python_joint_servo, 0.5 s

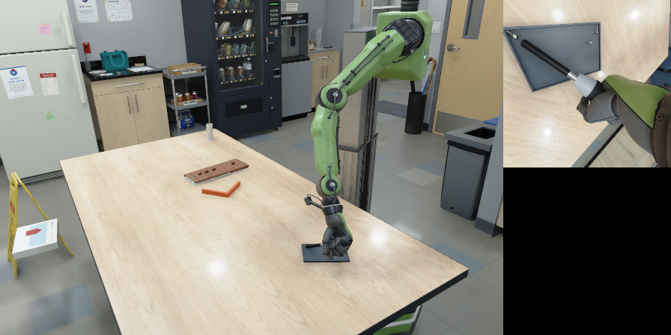R joints -45 51 54 6 -29, 69 -690 56, 9 -84 -53, 55 49 -68, 0, tips 35 64 102, 20 38 67, 5 37 66, -10 35 60. Torso joints 864. Base. Camera 435 -1593 778, -53 75 -40, 82 56 -4
arm.servo_j([-0.782, 0.887, 0.947, 0.109, -0.499])
arm.gripper.move(0.000)
arm.move_thumb(0.035, 0.064, 0.102)
arm.move_index(0.020, 0.038, 0.067)
arm.move_middle(0.005, 0.037, 0.066)
arm.move_ring(-0.010, 0.035, 0.060)
torso.move(0.864)
base.move(0.000, 0.000, 0.000)

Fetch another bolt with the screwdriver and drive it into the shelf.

arm.servo_j([-0.786, 0.887, 0.945, 0.120, -0.493])
arm.move_thumb(0.035, 0.065, 0.101)
arm.move_index(0.021, 0.044, 0.058)
arm.move_middle(0.005, 0.047, 0.060)
arm.move_ring(-0.011, 0.044, 0.053)
